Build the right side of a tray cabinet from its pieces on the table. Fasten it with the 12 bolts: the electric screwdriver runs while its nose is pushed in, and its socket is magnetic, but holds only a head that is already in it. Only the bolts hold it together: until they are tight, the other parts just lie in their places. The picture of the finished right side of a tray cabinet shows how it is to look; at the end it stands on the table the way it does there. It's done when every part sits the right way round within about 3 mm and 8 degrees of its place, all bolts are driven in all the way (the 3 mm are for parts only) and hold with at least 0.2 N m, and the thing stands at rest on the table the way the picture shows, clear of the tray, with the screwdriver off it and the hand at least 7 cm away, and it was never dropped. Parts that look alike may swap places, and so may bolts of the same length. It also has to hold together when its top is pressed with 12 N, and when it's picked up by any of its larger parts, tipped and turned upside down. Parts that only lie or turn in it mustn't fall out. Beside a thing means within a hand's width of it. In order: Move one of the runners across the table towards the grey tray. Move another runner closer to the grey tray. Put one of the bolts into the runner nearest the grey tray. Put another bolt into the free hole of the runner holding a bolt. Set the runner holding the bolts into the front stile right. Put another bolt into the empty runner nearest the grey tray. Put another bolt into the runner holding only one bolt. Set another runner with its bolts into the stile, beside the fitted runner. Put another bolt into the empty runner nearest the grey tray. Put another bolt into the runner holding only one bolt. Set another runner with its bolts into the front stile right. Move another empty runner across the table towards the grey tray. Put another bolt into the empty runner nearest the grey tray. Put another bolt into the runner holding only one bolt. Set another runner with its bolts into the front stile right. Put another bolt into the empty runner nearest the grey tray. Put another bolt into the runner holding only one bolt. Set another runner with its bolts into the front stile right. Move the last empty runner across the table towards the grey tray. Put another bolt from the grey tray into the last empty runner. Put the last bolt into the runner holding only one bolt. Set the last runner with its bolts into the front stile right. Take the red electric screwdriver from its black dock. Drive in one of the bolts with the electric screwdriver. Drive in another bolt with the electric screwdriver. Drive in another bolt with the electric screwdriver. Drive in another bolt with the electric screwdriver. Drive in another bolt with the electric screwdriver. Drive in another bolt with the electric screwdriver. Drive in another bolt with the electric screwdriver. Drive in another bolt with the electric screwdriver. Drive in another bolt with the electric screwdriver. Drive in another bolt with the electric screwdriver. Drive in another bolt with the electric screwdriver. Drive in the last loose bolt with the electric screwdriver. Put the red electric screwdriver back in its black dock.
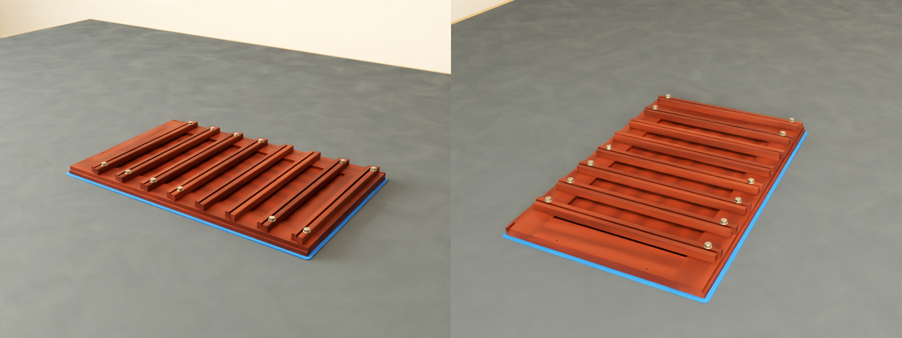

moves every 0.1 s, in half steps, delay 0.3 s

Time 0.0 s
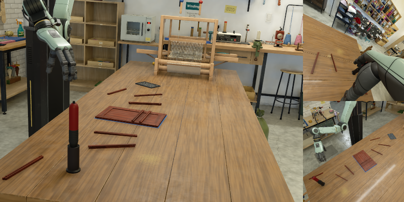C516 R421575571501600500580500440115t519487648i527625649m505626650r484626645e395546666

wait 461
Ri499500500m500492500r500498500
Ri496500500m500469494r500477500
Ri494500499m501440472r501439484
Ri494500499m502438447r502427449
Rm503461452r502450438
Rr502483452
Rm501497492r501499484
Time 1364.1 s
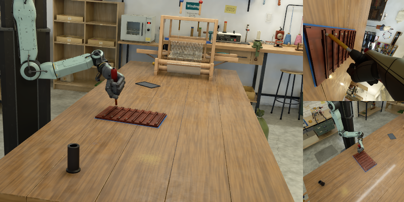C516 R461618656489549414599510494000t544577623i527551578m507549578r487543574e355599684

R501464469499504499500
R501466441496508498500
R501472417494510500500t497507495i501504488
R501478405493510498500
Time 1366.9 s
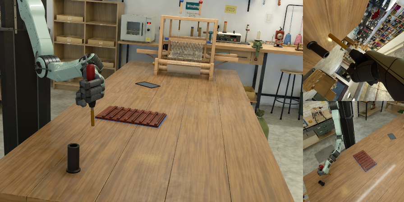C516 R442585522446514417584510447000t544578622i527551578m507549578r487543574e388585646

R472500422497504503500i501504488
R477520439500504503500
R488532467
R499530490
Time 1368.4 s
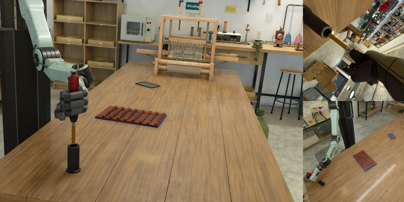C516 R433588498440508420580512441000t544578622i527551578m507549578r487543574e392575630

R500498500500500497500
Rt498506497
hold
Rm500501495
hold
Ri502503487
Rt498506495
hold
Rm501501495
hold
R500506500
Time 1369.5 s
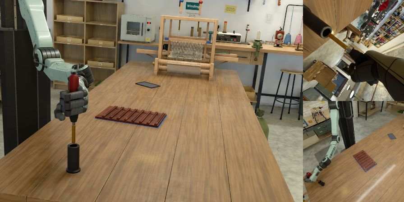C516 R433588498440508420580511441000t544578622i528551578m507548578r487543574e392575630

R500512497503502497500i501504488
R500516497
R500516500
R499516501m500502495
R499516501
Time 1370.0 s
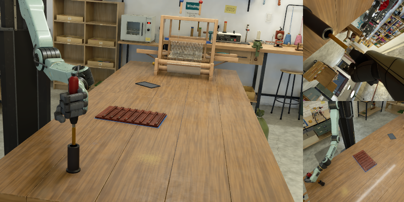C516 R433590498439509421580511440000t544578622i528551578m507548578r487543574e392574630

R500524500
R500534500i500504488
R501542499r499507490
R501546499
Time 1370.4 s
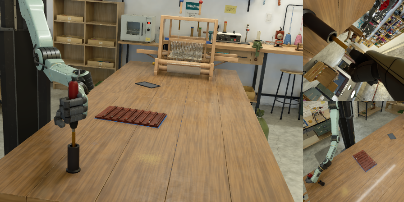C516 R433594498439509421579511440000t544578622i528551578m507549578r487543574e392574630

R500540500m499501495
R499532501t497505496
R500522500
R500514500
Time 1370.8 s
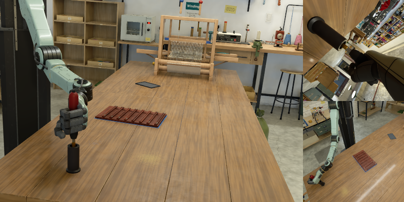C516 R433605498439509421579511440000t544578622i527551578m507549578r487543574e394572628

R500510500
R500512500
R500512500i501504488m500502495
R500512500
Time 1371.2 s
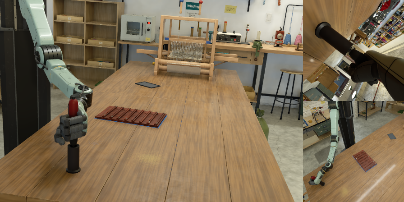C516 R433608498439509421579511440000t544578621i527551578m506549578r487543574e394571627

hold
Rm501501495
hold
Rt498505497
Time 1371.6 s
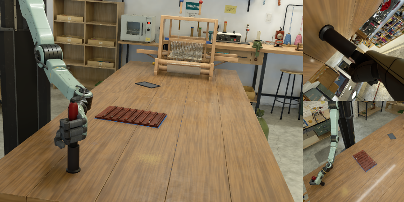C516 R433611498439509421579511440000t544578621i527551578m507549578r487543574e395570626

Ri502504488
Rr500507489
R500500500t499499501i500498501m500499500r500501498
Rt499490510i499492520m500496507r500500502
Rt494462526i500506554m499507540r499498521
R499500499500500500500t484436527i501547570m499538563r498526559
Rt481435516i502574554m498577560r496563567
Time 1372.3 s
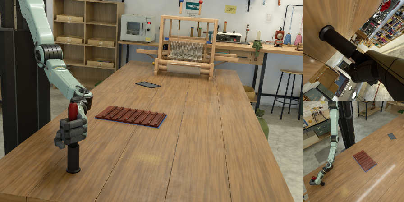C516 R433611498440509421580511440000t544574625i527547582m507547580r487542576e395570626

Rt484453503i500567519m499569533r498577547
Rt488471496i499536498m499535508
Rt493484496i499514497m500515500
Rm500507499r500514498
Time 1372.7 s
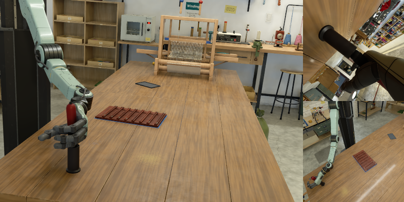C516 R433611498439509421579511440072t529509652i528602653m506598649r484580643e395570626

hold
R499500501
R505500509
R514500517i500499501
